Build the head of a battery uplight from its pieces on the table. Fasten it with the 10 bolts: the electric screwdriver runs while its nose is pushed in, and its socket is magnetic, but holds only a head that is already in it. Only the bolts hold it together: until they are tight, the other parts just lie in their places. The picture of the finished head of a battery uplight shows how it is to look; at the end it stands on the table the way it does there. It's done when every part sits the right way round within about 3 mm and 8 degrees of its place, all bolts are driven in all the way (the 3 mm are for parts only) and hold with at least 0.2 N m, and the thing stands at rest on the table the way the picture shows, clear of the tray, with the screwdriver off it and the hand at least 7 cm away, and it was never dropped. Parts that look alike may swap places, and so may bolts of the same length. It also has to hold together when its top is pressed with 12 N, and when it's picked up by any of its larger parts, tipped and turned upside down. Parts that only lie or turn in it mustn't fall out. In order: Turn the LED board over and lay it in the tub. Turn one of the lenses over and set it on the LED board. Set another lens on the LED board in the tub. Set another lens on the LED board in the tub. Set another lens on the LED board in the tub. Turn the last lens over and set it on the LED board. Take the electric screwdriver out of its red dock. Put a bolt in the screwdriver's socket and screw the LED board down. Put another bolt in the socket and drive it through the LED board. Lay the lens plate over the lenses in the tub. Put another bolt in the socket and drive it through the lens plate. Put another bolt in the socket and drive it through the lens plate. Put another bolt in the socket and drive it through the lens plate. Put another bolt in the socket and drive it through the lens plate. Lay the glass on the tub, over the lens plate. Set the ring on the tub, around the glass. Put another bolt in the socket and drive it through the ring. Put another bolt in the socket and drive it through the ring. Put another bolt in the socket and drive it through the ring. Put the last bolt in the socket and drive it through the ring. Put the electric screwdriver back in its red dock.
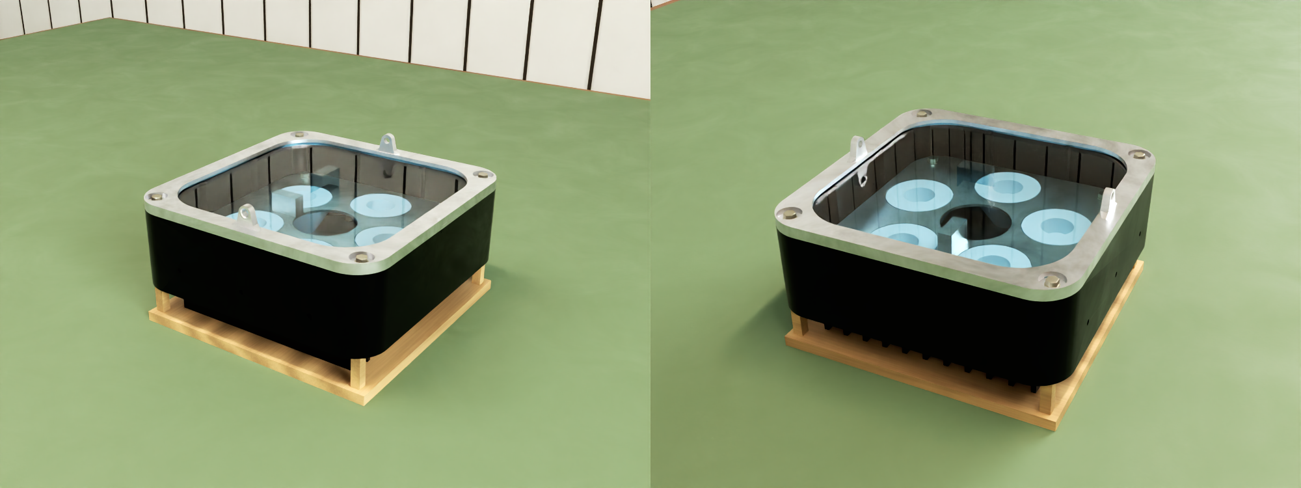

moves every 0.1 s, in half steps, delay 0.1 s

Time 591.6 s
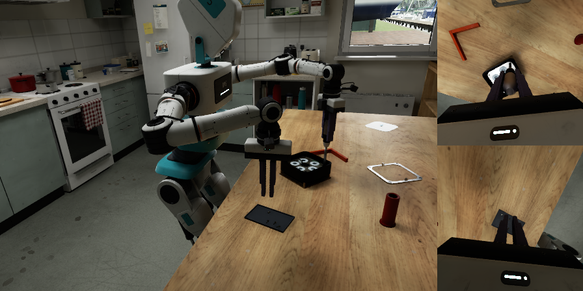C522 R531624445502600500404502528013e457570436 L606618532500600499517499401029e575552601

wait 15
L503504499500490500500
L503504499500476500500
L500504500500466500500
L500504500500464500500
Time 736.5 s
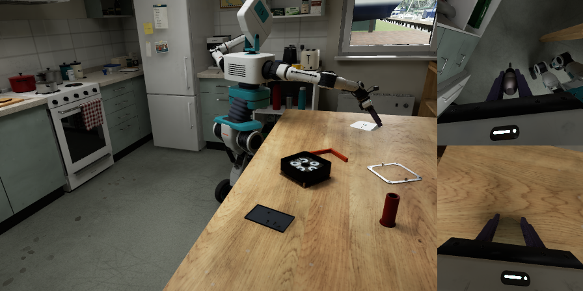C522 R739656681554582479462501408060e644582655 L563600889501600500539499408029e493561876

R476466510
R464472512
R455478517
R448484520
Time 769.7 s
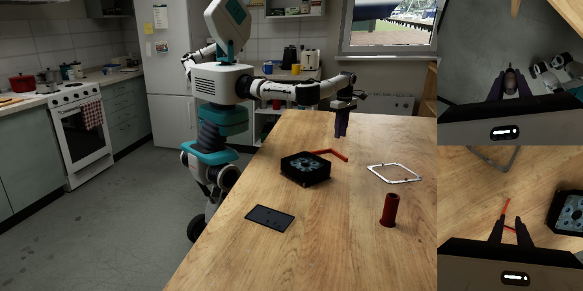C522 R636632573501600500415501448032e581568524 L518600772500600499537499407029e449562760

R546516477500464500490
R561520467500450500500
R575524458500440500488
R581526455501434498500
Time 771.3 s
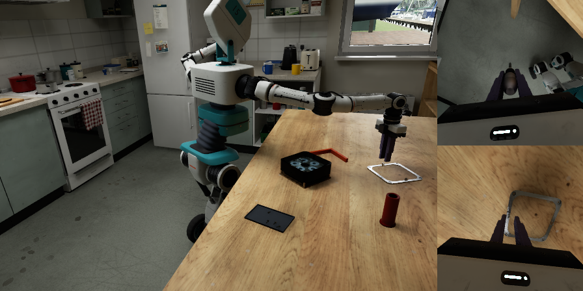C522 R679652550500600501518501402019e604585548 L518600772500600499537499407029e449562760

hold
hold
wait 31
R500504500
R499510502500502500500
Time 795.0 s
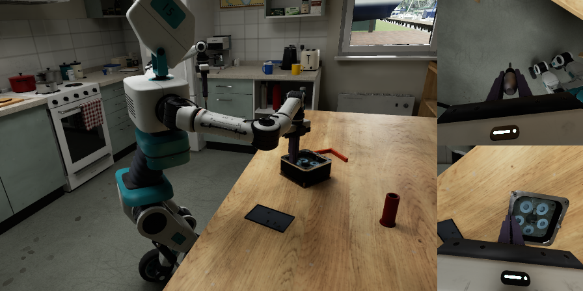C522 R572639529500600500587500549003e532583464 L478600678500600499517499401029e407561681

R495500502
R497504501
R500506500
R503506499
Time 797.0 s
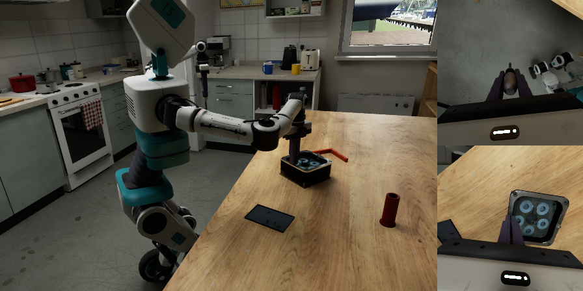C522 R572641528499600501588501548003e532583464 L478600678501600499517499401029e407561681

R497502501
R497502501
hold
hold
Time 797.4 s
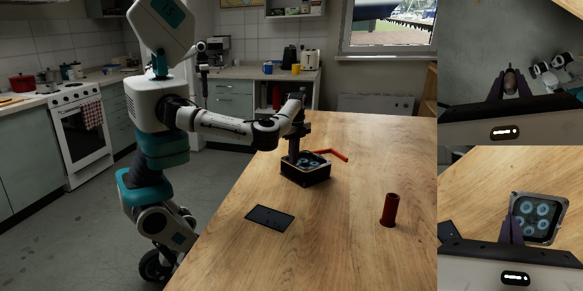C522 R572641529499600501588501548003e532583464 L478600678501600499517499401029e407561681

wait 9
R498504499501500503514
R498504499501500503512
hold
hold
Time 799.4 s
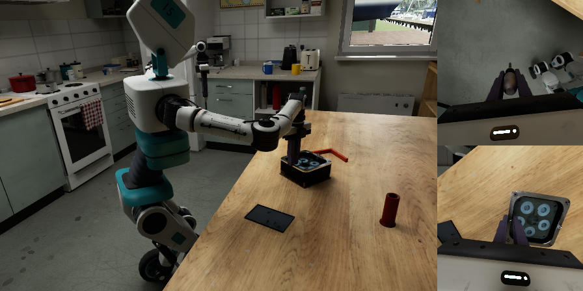C522 R572641529497600501588502548015e532584464 L478600678501600499517499401029e407561681

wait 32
R500498500
R499494502
R499486502
R502478501
R503474499
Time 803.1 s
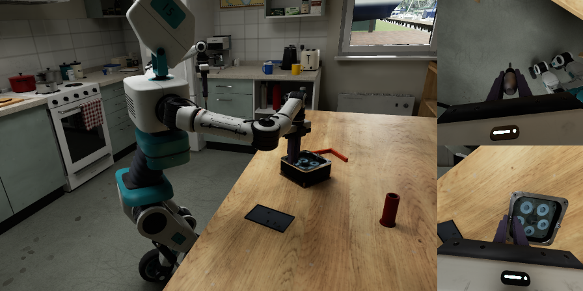C522 R572638529497600501588502548015e532583464 L478600678501600499517499401029e407561681

R500472500
R498474499
R500478500
R500486500
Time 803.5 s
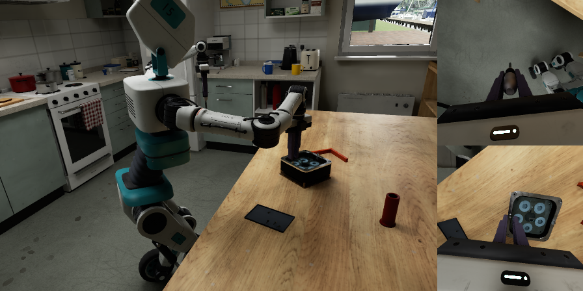C522 R572633529498600501588501548015e532581465 L478600678501600499517499401029e407561681

hold
hold
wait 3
R499500497 L501498498 B500500497
R499500490500502500500 L509498496500502500500 B500500489
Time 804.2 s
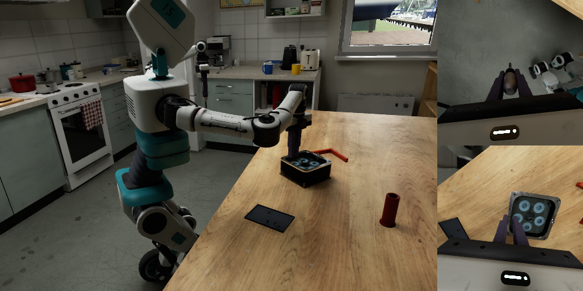C522 R571632528497600501588502548015e532580465 L478600678501600499517499401029e408561681

R497500476500504500500 L521498491500504500500 B500500478
R496500461500506500500 L534498484500508500500 B500500468
R492502455500508500500 L538498480500508500500 B500500458
R490502456500510500500 L539498478502508501500 B500500449
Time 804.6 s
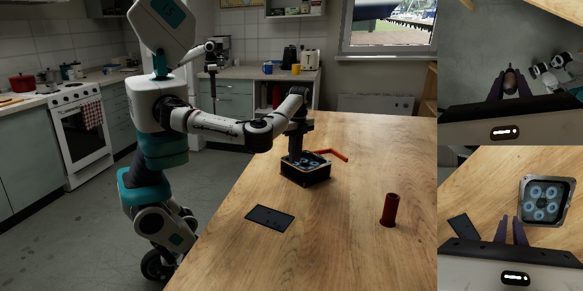C522 R568632508498600501593501536015e521580449 L496600669500600499503499400029e426560681

R489500458500510500500 L536498479502508501500 B500500441
R487498461500508500500 L532498479501508498500 B500500434
R486500467500506500500 L526498478499508497500 B500500429
R486500475500504500500 L520498479 B500500425
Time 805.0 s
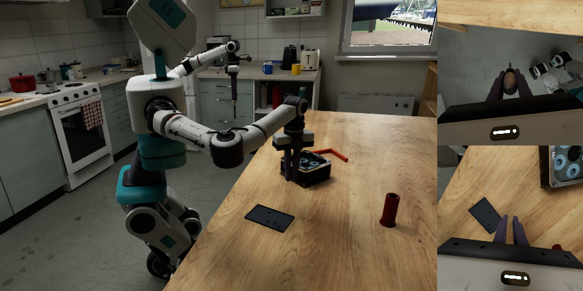C522 R554632472499600502599501510015e494580426 L526600647500600499477499403029e460558675

R489500483500504500500 L515498485500504500500 B500500423
R491500488 L510498490 B500500422
R495500493 L504498493 B500500423
L501498498 B500500425
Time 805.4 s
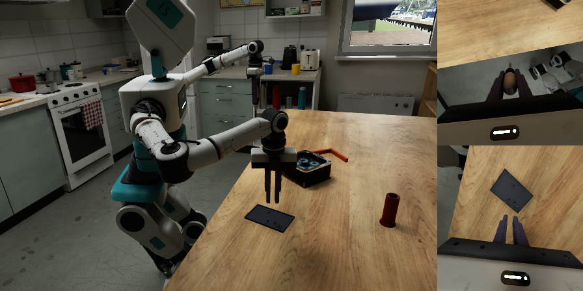C522 R530632441500600502599501485015e461579412 L549600616500600499453499412029e493558660

R503500504 L497500505 B500500429
R509500509 L493500512 B500500434
R516500513500496500500 L491498518500496500500 B500500441
R521500516500494500500 L489498524500494500500 B500500449
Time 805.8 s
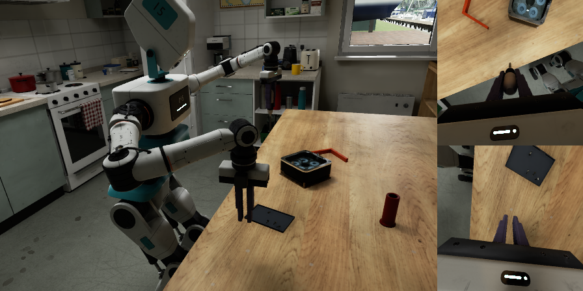C522 R509632423500600502594501466015e435580408 L560600592500600499437499423029e514558646

R525500518499494502500 L489498528498494499500 B500500458
R530498521499494502500 L488498535498494499500 B500500467
R533498522500492500500 L488498539500492500500 B500500477
R537500524500490500500 L487498541500490500500 B500500488
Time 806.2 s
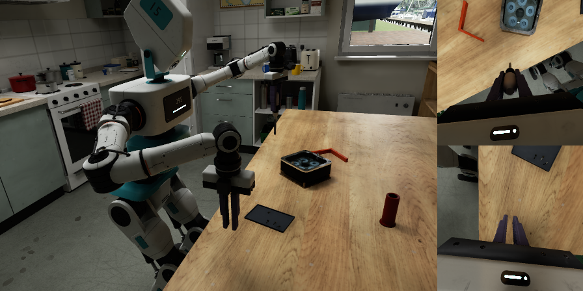C522 R502632419499600502592501461015e428580408 L563600584500600499433499426029e520560642

R539500525500492500500 L486498543500490500500 B504500497
R535500523500492500500 L487500541500492500500 B516500500
R525500516 L493500526501496503500 B532500500
R515504506500498500500 L500500509501498503500 B544500499
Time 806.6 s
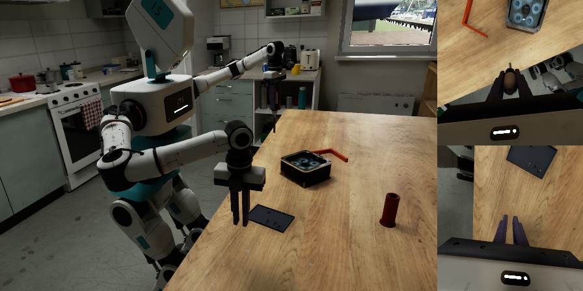C522 R514632420499600502594501465015e441581408 L566600589500600499437499423029e523562644

B550500499
R502500501 L500498500 B548500499
L499498502 B539500500
B524500500
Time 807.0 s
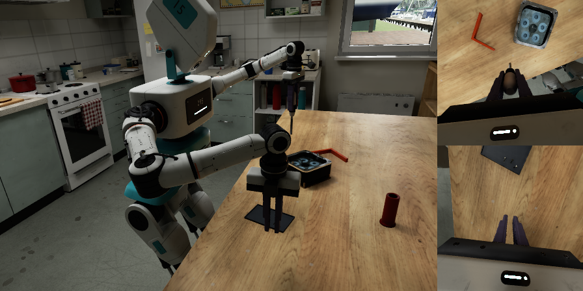C522 R534632412499600502594502466015e460581400 L586601581499600499437499423029e541562636

B508500498
R488496496 L499496493501502498500 B499500487
R472498485500504500500 L505496473501506498500e512488482 B498500473
R463502476500508500500e458492489 L512498457500508500500 B499500467
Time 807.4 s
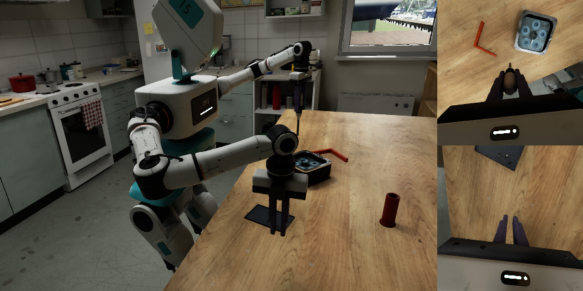C522 R528632407499600502592502461015e454581398 L589600573500600499432499427029e548561630

R474504481501508498500 L509498466500506500500 B500500475
R502498501501500498500 L498500504500500500500
R527500517499494502500 L494502536498492499500
R537498520499492502500 L494500540498492499500
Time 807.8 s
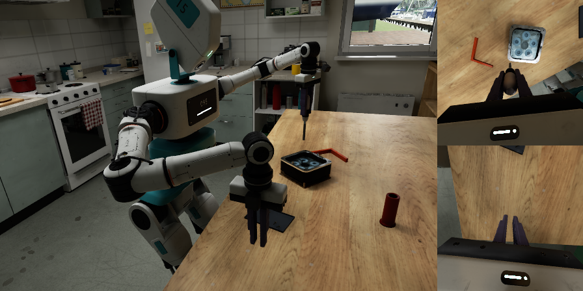C522 R522632403500600503590501456015e447580398 L591600565500600499429499430029e553560625

R523500512 L494496524500496500500
R507500504 L495496509
L499498502
hold
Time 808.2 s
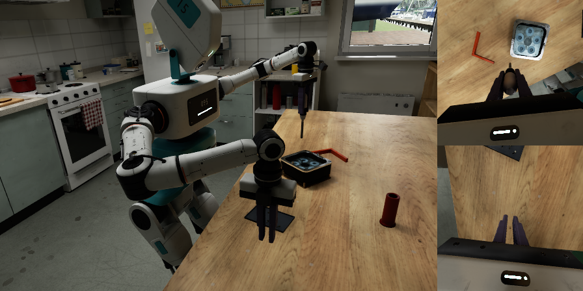C522 R525632405499600502591502458015e451580398 L591600569500600499430499428029e551560627

hold
R500500500 L499498502500498500500
hold
L500498500500502500500
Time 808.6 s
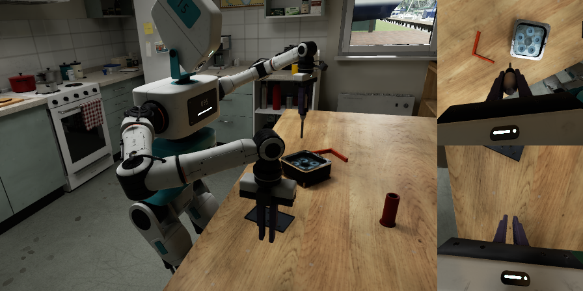C522 R525632405500600502591501458015e451580399 L591600569500600499431499428029e551561628

L501498498500502500500
hold
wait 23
R499500502500502500503
R501502507500512500500
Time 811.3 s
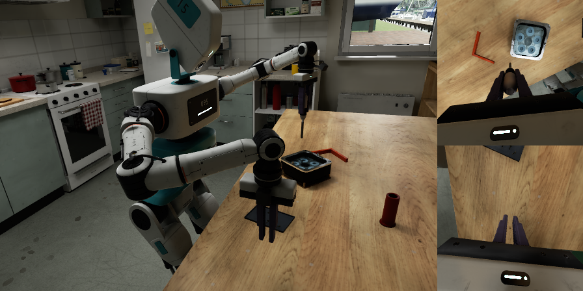C522 R525632405500600502591501458015e451580399 L591600569500600499430499428029e551560627

R504504518500524500497
R507508533500542500500
R510512544501562503495
R514516555501578503500
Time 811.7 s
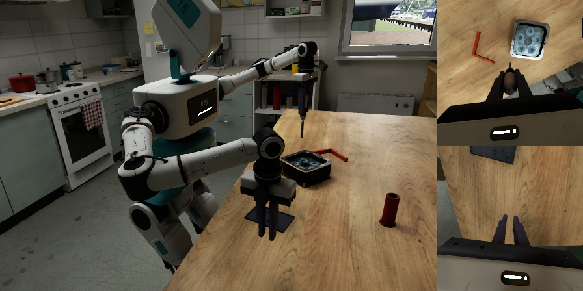C522 R526633410500600502577502436018e453581399 L591600569500600499430499428029e551560627

R514518562499590502500
R514516567499594502500
R515516569500596500500
R515516569500596500500
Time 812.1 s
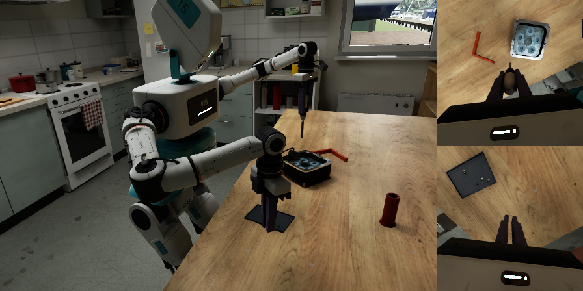C522 R529637424500600502520502402010e459585402 L591600569500600499430499428029e551560627

R514518567502596501500
R514520567502596501503
R517520566500596500497
R517518566499596502500
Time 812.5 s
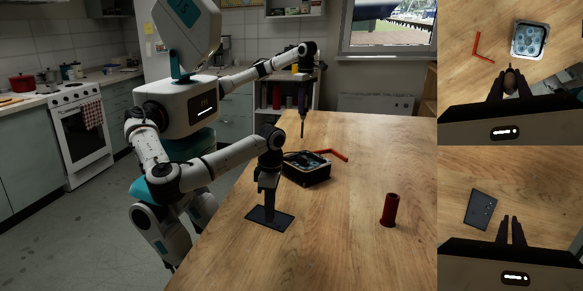C522 R532641439501600502450502413010e467589406 L591600569500600499430499428029e551560627

R514518567502594501490
R516518568500594500500
R515518569500596500500e541510529
R515518569500596500500
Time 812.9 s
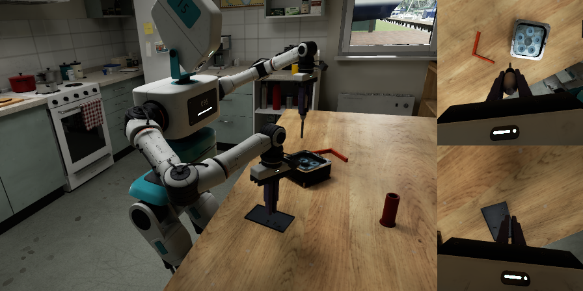C522 R535645455501600501405502468000e476593413 L591600569500600499430499428029e551561627

R514518567500594500500
R511522565500592500500
R512522559500586500500
R510518544500564500500
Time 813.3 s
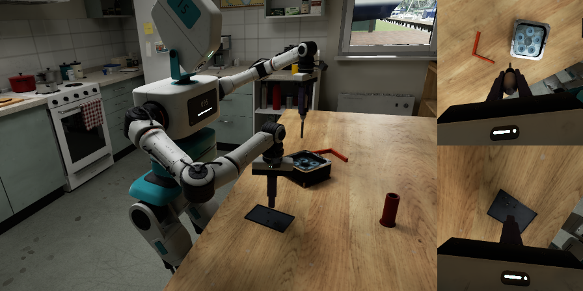C522 R538650470501600499407502537000e484599421 L591600569500600499430499428029e551561627

R507514529500540500500e510536533
R506514519500530500500e497582555
R503514511500520500500e492580553
R500512504500510500500
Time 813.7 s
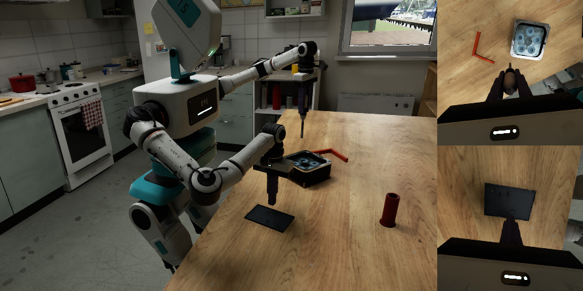C522 R540653476501600499423501564000e485612431 L591600569500600499430499428029e551560627

R500504500500504500500e497514510
R500502500
hold
hold
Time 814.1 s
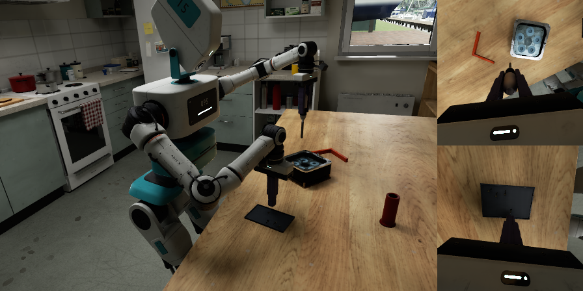C522 R540654476500600499425501566000e485613432 L591600569500600499430499428029e551560627

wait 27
R498500499
R495504497500502500500e493512501
R489508494500504500500
R486512492500506500500e482526504
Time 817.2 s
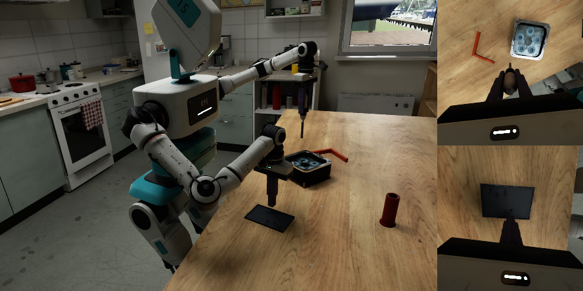C522 R539655476500600499426501567000e483615432 L591600569500600499430499428029e551561627

R485514490498506499500
R488516493498504499500e482522504
R493512496500504500500
R497508496
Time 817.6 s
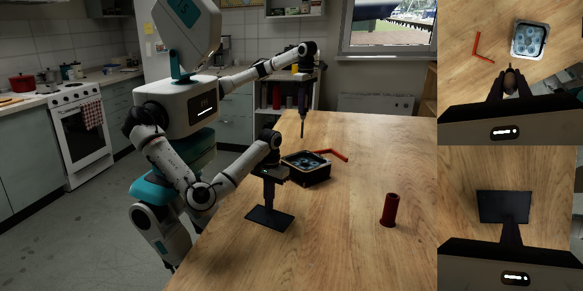C522 R536658474501600499428502570000e480620433 L591600569500600499430499428029e551560627

R497506494
R495504493
R494504490
R492504489
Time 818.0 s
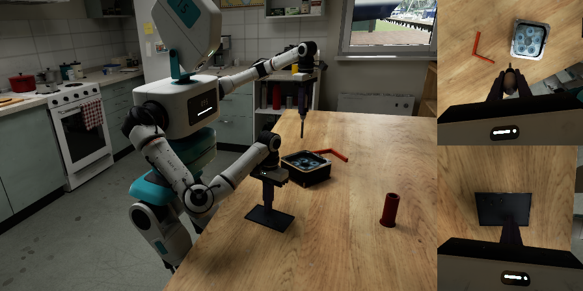C522 R536659473501600499429502570000e479620432 L591600569500600499430499428029e551560627

R492504489
R496502491
R500496496500500500514
R507490504500500500508
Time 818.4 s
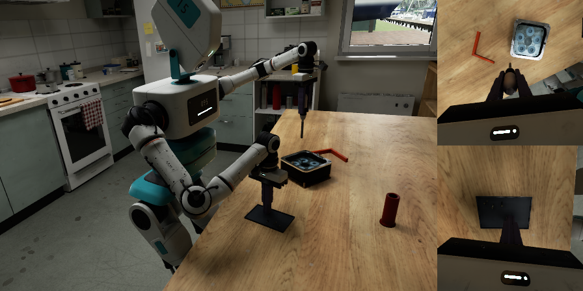C522 R535658471501600499429501570000e478620431 L591600569500600499430499428029e551561627

R514484512
R519482515
R517486514
R513490509
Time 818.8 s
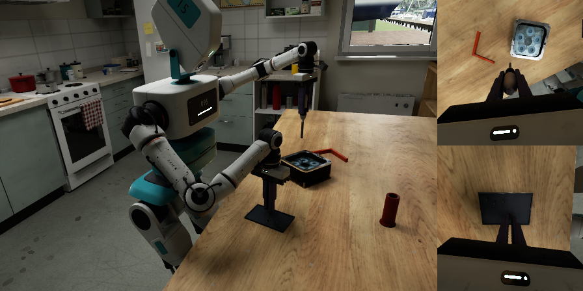C522 R538655473501600499429501570014e482618433 L591600569500600499430499428029e551560627

R508494507
hold
R502500501
hold
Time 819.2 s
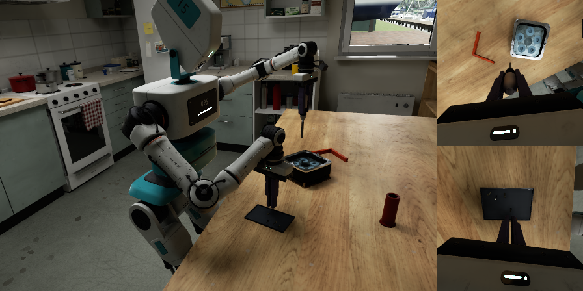C522 R540654475501600499429501570006e483617434 L591600569500600499430499428029e551560627

R500500500
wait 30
R498502499
R497506496500498500500
R495512493500496500500
R493518492500494500500
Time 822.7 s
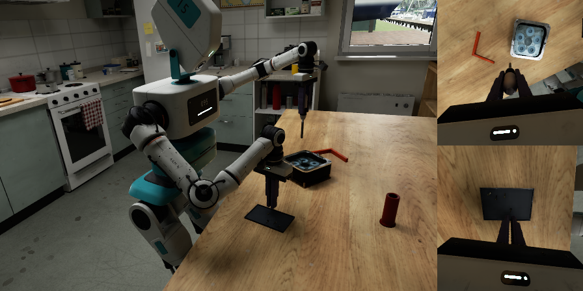C522 R539655474501600499428502570006e482618434 L591600569500600499430499428029e551560627

R493522492500494500500
R494520494
R496516495
R498510499
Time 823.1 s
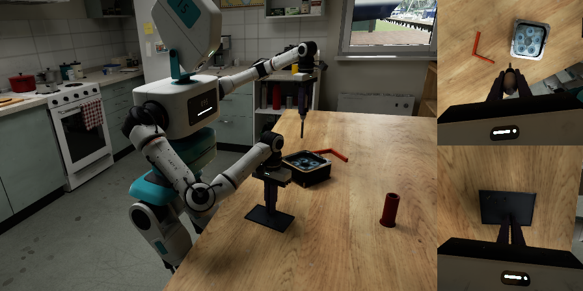C522 R538660472501600499426501567006e480619432 L591600569500600499430499428029e551560627

R500506500
hold
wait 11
R502504501500500500494 L498498495
L498498487
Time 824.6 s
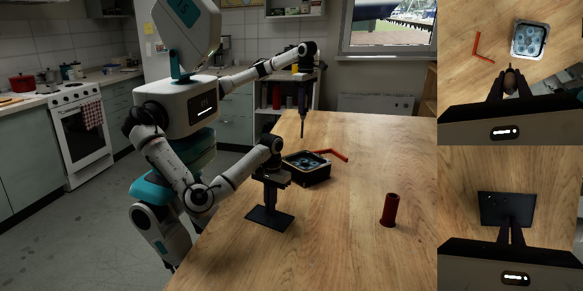C522 R538660472501600499426501567006e479619432 L591600569500600499430499428029e551560627

R502502501 L496500478
R500496500 L494500465
R502488501501496498500 L493498451
R504480500504490497500 L489498440
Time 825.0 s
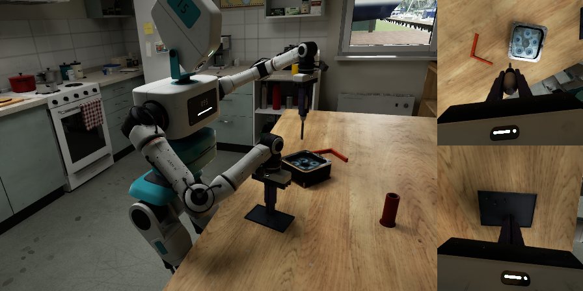C522 R538660472501600499426501567002e480619432 L590600563500600499430499428029e554559623

R508476502506480494500 L488498434
R516476504509464487500 L488498434
R521480507513450480500 L490498433
R527486508514438474500 L490498431e519482451
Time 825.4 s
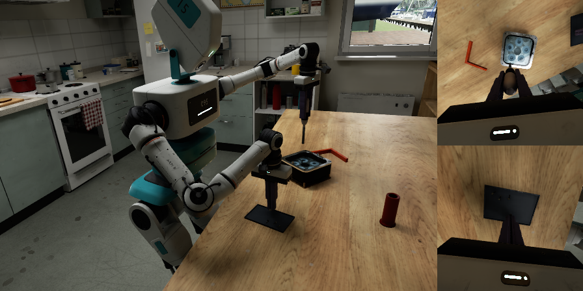C522 R540655473508600505413504550002e478617428 L587600548500600500430499428029e559557613

R529490509512430470500 L488498430
R531490510510428465500 L489498433
R531492510507430461500 L490500433
R531490510505430457500 L489498435
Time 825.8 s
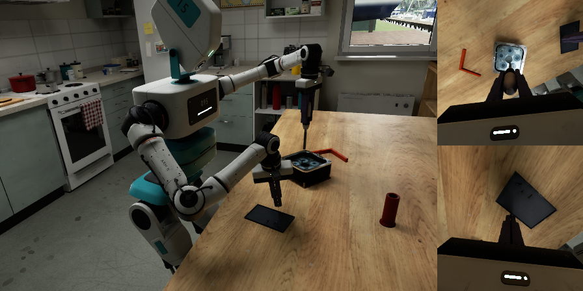C522 R546653474524594522403525501002e471616422 L585600533499600500430499428029e563554601

R529490509501432455500 L487498436
R530490507499434452500 L487500436
R530488507496436448500 L489502435500498500500e504488446
R530488507493438446500 L491502436
